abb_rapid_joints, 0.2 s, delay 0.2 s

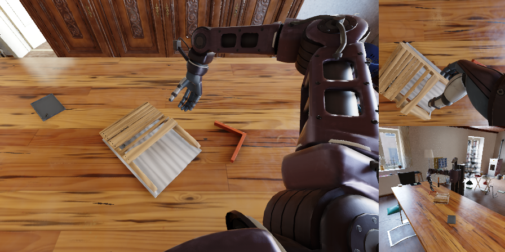R joints 106 50 -117 90 122 -69 98, 492 -153 160, -28 80 -52, 23 -47 -85, 63, tips 12 2 105, 18 78 105, 3 78 106, -10 78 102, -23 79 90. Torso joints 597. Base. Head -24 53. Camera 119 -32 549, 55 -24 -80, -41 -91 0
MoveAbsJ [105.8,49.5,-116.6,89.7,121.8,-68.5,97.9], vmax, fine, tool0;
g_MoveTo 63.5;
Set_thumb [12.2,1.5,104.8];
Set_index [18.1,77.5,105.3];
Set_middle [3.4,77.7,105.6];
Set_ring [-10.2,77.9,102.3];
Set_little [-23.5,78.6,90.4];
Set_torso [596.6];
Set_base [0.0,0.0,0.0];
Set_head [-24.0,53.1];

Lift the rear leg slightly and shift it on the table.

MoveAbsJ [97.6,51.9,-112.8,82.5,131.7,-64.8,96.6], vmax, fine, tool0;
g_MoveTo 63.8;
Set_thumb [12.2,1.4,104.8];
Set_index [18.0,77.7,105.3];
Set_middle [3.4,77.9,105.6];
Set_ring [-10.2,78.1,102.3];
Set_little [-23.2,78.3,90.3];
